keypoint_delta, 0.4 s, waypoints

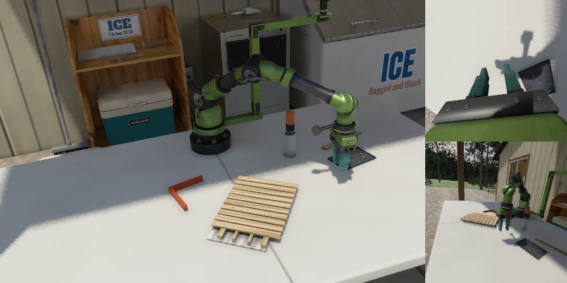R 368 782 1189, -1 100 0, -17 0 99, 35. Camera 1622, -4 49 87, 100 8 0

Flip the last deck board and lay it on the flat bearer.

R566512650513500502490500496
